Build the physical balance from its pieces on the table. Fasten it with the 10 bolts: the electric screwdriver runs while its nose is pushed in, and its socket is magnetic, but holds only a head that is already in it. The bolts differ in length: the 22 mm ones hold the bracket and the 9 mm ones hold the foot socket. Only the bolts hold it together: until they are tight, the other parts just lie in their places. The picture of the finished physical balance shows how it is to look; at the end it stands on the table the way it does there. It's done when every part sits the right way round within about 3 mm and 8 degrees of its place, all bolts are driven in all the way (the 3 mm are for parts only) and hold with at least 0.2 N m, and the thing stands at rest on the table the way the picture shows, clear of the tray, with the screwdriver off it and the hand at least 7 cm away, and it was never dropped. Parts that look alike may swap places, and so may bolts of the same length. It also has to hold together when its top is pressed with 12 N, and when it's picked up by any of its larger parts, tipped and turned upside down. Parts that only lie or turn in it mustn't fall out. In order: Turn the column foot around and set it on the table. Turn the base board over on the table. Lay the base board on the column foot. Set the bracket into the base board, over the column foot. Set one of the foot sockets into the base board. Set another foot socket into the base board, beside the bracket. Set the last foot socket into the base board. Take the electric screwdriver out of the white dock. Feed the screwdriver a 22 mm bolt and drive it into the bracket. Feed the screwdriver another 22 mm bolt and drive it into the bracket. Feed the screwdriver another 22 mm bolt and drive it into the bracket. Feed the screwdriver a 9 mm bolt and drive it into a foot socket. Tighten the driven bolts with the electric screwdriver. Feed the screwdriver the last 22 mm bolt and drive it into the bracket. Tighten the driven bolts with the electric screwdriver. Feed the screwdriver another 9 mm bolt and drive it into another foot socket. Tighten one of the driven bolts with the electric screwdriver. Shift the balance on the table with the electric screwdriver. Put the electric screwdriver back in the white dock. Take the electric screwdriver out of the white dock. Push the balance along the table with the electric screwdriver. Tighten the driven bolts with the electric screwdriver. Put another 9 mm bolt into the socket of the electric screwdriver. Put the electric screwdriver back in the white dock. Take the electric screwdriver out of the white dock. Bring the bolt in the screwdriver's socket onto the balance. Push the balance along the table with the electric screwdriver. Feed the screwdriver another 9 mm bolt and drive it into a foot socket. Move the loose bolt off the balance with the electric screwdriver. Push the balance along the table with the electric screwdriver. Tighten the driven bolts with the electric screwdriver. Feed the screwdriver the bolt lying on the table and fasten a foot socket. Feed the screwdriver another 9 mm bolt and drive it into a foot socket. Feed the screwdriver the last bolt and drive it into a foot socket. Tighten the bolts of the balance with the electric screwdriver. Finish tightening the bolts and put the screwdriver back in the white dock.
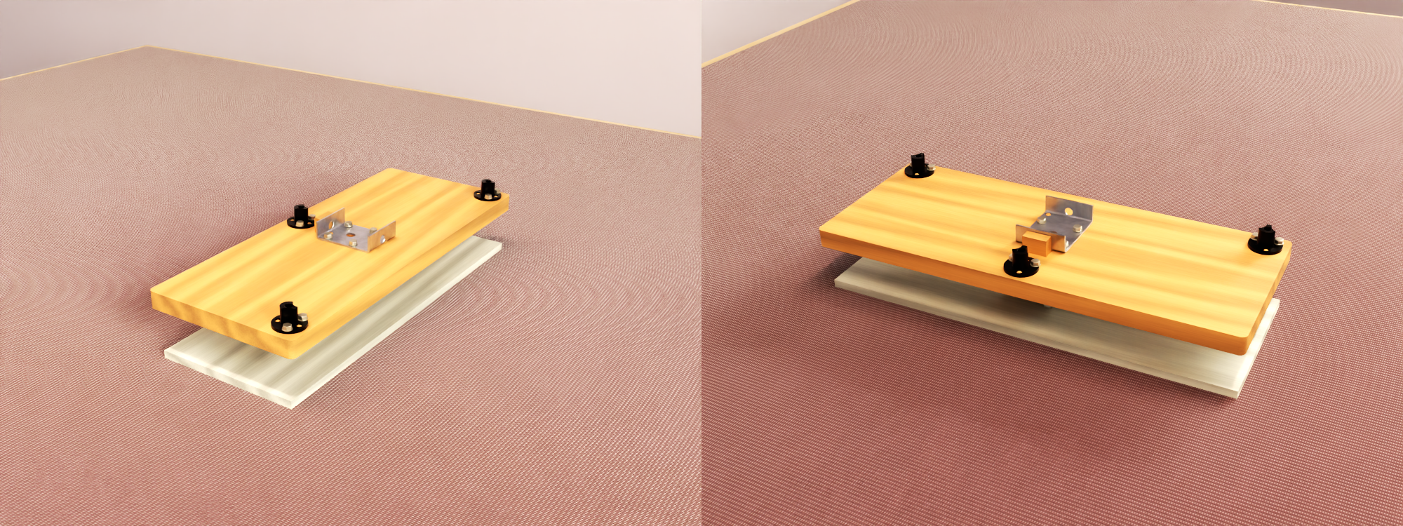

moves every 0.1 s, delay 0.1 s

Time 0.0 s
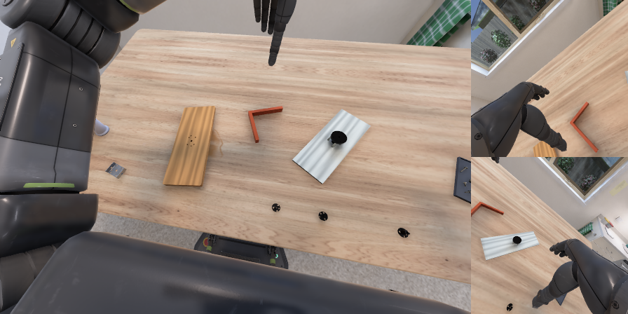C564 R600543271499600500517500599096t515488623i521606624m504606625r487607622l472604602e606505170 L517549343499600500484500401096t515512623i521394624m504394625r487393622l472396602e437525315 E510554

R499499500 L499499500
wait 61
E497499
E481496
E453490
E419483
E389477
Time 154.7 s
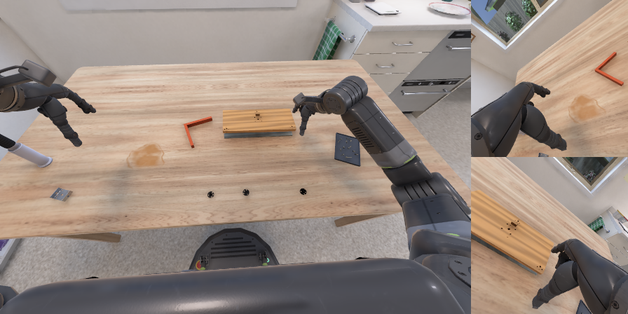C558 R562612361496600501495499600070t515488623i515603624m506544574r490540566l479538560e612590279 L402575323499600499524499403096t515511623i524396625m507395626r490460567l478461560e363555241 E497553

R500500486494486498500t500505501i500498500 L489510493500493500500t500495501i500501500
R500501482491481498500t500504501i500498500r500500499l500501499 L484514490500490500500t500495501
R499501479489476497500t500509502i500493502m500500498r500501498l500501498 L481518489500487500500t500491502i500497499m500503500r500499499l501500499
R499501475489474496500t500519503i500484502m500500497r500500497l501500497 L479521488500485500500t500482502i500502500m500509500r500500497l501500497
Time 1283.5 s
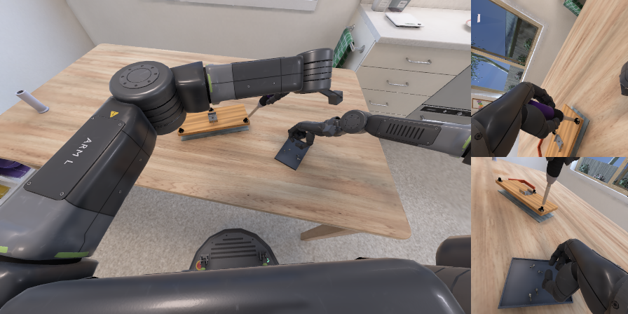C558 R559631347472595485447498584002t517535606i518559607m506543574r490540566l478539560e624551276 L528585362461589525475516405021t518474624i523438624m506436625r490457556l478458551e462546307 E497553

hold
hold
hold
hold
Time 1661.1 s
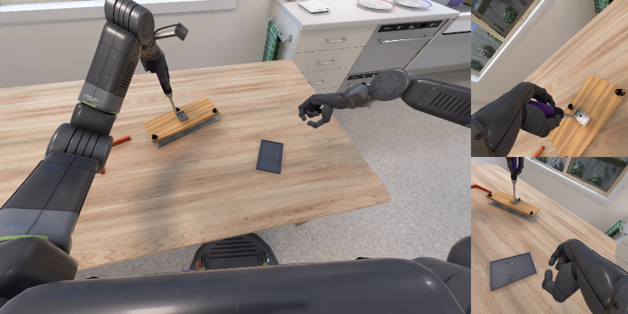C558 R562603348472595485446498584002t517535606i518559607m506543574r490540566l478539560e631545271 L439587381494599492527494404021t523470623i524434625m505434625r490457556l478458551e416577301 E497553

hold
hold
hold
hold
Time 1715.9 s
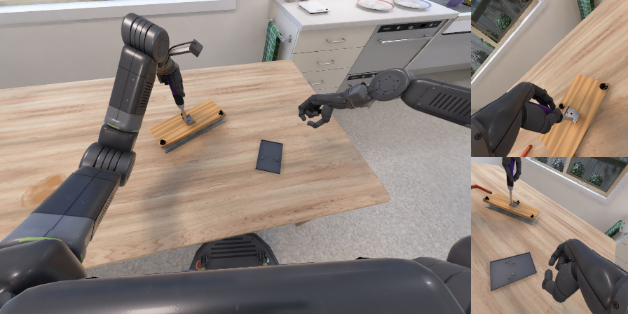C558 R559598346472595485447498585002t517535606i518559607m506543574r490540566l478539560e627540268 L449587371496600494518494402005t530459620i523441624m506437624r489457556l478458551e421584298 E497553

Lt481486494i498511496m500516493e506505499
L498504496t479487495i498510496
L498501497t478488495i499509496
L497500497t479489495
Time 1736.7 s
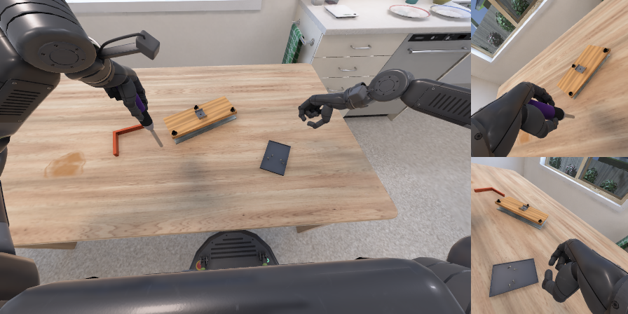C557 R558596349472595485447498585002t517535606i518559607m506543574r490540566l478539560e626538271 L437565331495600492524493403023t515472624i523434625m506434624r490457556l478458551e380552286 E497553

hold
hold
hold
R500500499
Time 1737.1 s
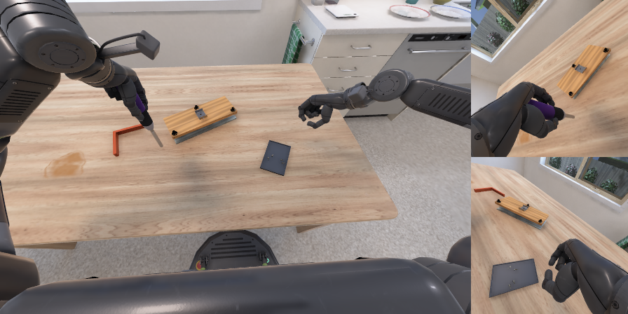C557 R558596349472595485447498585002t517535606i518559607m506543574r490540566l478539560e626538271 L437565331495600492524493403023t515472624i523434625m506434624r490457556l478458551e380552286 E497553

R500504499501503498500
R499510498501506496500
R498517498502510493500
R498523497502514490500
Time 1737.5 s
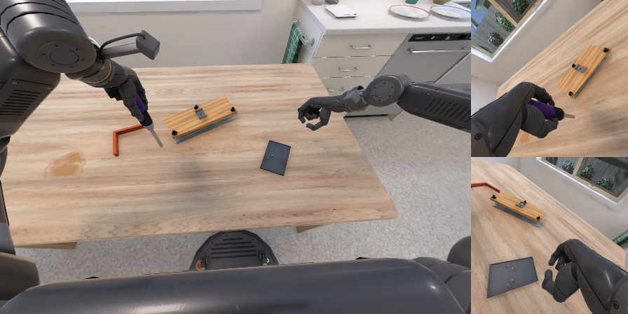C557 R558600349476596488454500589002t517535606i518559607m506543574r490540566l478539560e626537271 L437565331495600492524493403023t515472624i523434625m506434624r490457556l478458551e380552286 E497553

R497529496503517488500
R497533496504518487500
R498532496504517488500
R498527497504516489500e492514516
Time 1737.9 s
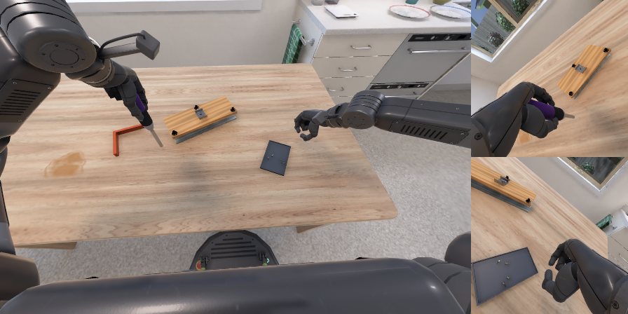C557 R558614348491600496476502597002t517535606i518559607m506543574r490540566l478539560e624538277 L437565331495600492524493403023t515472624i523434625m506434624r490457556l478458551e380552286 E497553

R499520498504513492500
R500513499503509495500
R500506499
hold
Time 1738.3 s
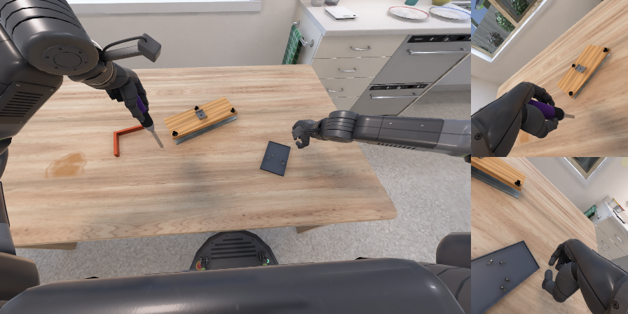C558 R565629348499600500488500599002t517535606i518559607m506543574r490540566l478539560e629551281 L444574330495600492525493403023t515472624i523434625m506434624r490457556l478458551e387561284 E497553

R500499499500500499500
hold
hold
hold
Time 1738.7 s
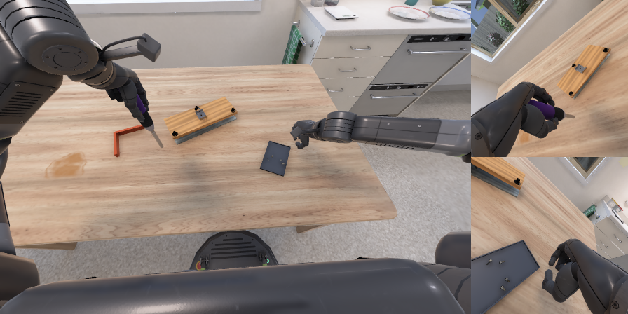C558 R565629348500600500488500599002t517535606i518559607m506543574r490540566l478539560e628551282 L444574330495600492525493403023t515472624i523434625m506434624r490457556l478458551e387561284 E497553

hold
hold
hold
hold
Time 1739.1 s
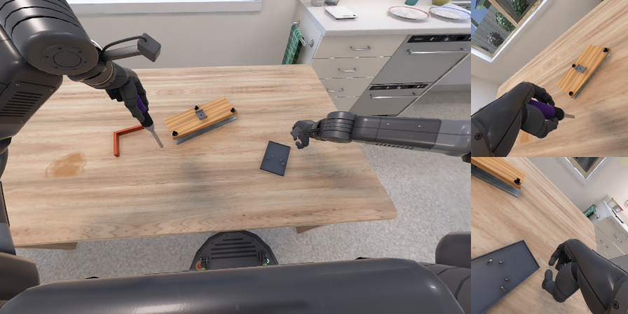C558 R565629348500600500488500599002t517535606i518559607m506543574r490540566l478539560e628551282 L444574330495600492525493403023t515472624i523434625m506434624r490457556l478458551e387561284 E497553

hold
hold
hold
Lm501510496
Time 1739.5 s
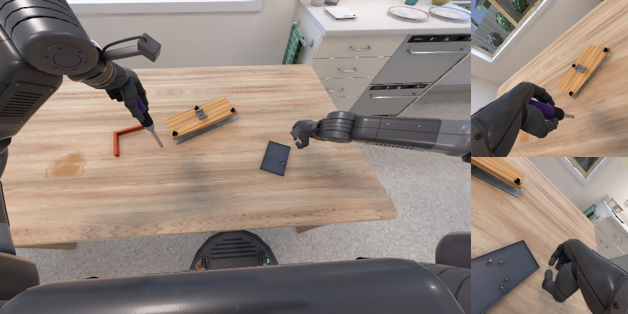C558 R565629348500600500488500599002t517535606i518559607m506543574r490540566l478539560e628551282 L444574330495600492525493403023t515472624i523434625m506434624r490457556l478458551e387561284 E497553

hold
hold
Li498509497m499509497
hold
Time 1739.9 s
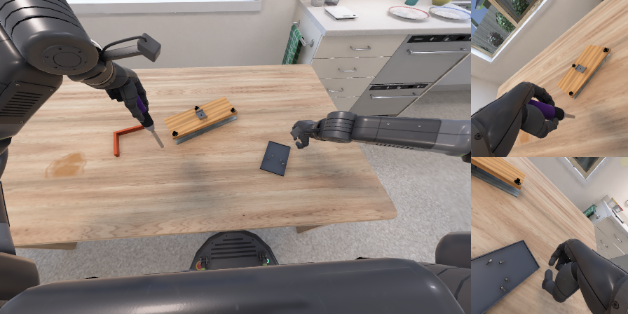C558 R565629348500600500488500599002t517535606i518559607m506543574r490540566l478539560e628551282 L444574330495600492525493403023t515472624i523434625m507434624r490457556l478458551e387561284 E497553

hold
Lm500510496
hold
hold
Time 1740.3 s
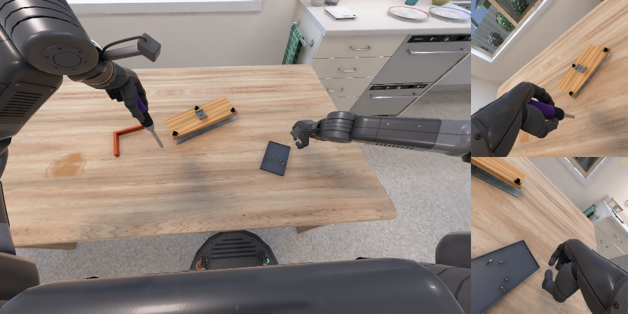C558 R565629348500600500488500599002t517535606i518559607m506543574r490540566l478539560e628551282 L444574330495600492525493403023t515472624i522434625m507434624r490457556l478458551e387561284 E497553

hold
hold
hold
hold
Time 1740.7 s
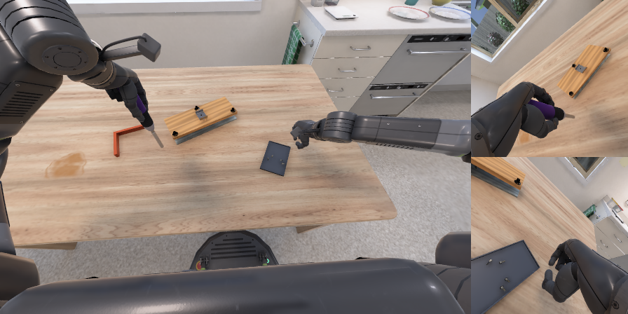C558 R565629348500600500488500599002t517535606i518559607m506543574r490540566l478539560e628551282 L444574330495600492525493403023t515472624i522434625m507434624r490457556l478458551e387561284 E497553

hold
hold
hold
hold
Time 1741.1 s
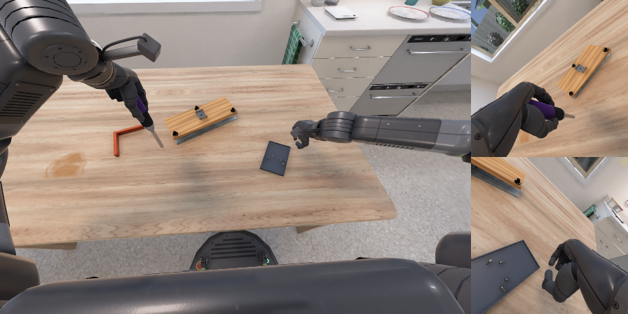C558 R565629348500600500488500599002t517535606i518559607m506543574r490540566l478539560e628551282 L444574330495600492525493403023t515472624i522434625m507434624r490457556l478458551e387561284 E497553

hold
hold
hold
hold
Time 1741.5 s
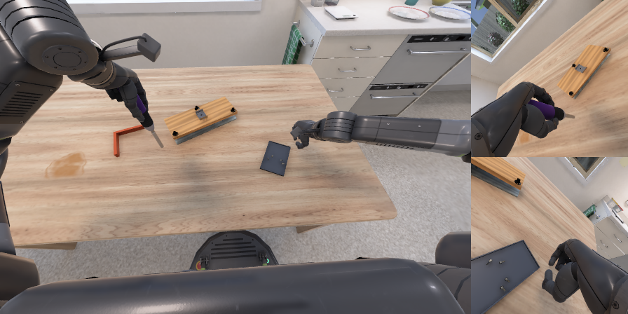C558 R565629348500600500488500599002t517535606i518559607m506543574r490540566l478539560e628551282 L444574330495600492525493403023t515472624i522434625m507434624r490457556l478458551e387561284 E497553

hold
hold
hold
hold
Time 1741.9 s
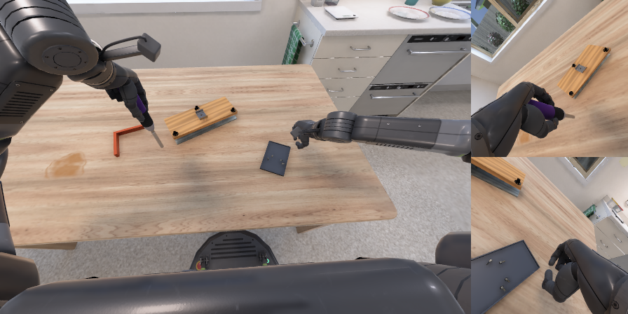C558 R565629348500600500488500599002t517535606i518559607m506543574r490540566l478539560e628551282 L444574330495600492525493403023t515472624i522434625m507434624r490457556l478458551e387561284 E497553

hold
hold
hold
hold
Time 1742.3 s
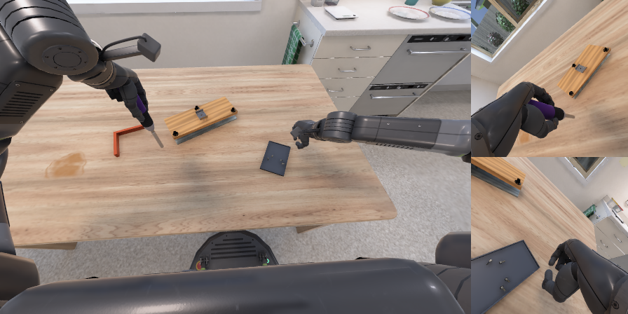C558 R565629348500600500488500599002t517535606i518559607m506543574r490540566l478539560e628551282 L444574330495600492525493403023t515472624i522434625m507434624r490457556l478458551e387561284 E497553

hold
hold
hold
R499500498500499500500
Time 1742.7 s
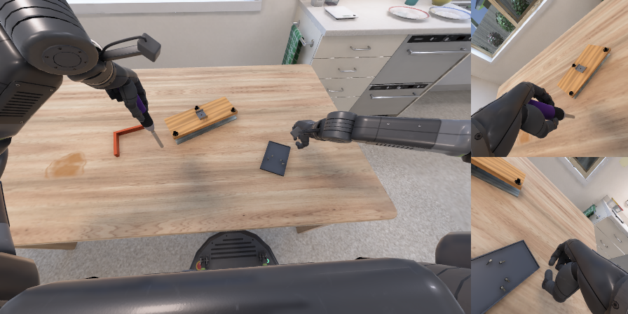C558 R565629348500600500488500599002t517535606i518559607m506543574r490540566l478539560e628551282 L444574330495600492525493403023t515472624i522434625m507434624r490457556l478458551e387561284 E497553

R494502494500493501500
R488505489499486502500
R482508483497478503500
R478510479497473504500
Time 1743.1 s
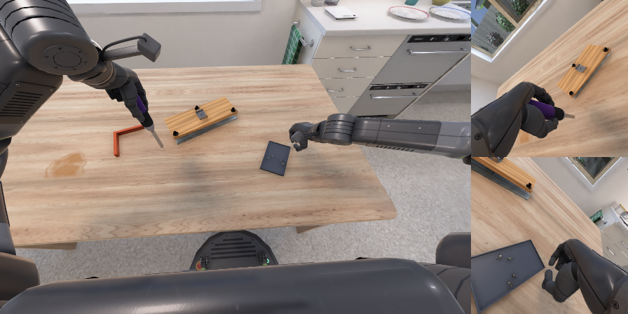C558 R561631345498600498475501597002t517535606i518559607m506543574r490540566l478539560e629551281 L444574330495600492525493403023t515472624i522434625m507434624r490457556l478458551e387560284 E497553

R478511478497472504500
R480513479497474503500e499506503
R486516485498482502500
R492519491499491502500
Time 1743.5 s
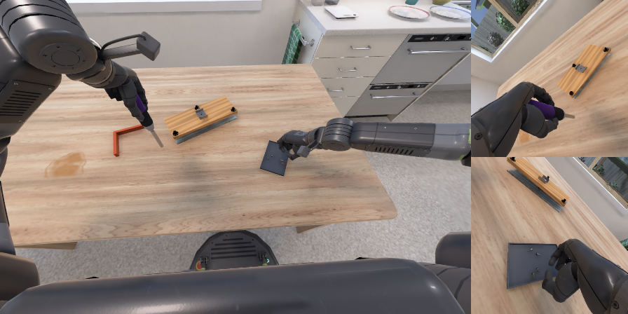C558 R553637336496600492440504580002t517535606i518559607m506543574r490540566l478539560e628553282 L444574330495600492525493404023t515472624i522434625m507434624r490457556l478458551e387561285 E497553

R497514496499497501500
R499510498
R499506500
R498505502 Li500508498
